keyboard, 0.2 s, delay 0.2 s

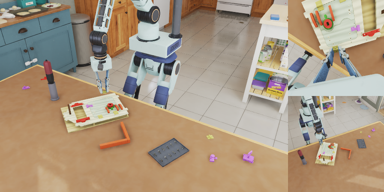R -215 696 1152, 0 100 0, -93 0 -38, 20. Base. Camera 773, 0 54 84, 100 0 0

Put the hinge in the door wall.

> d1 f8 x5
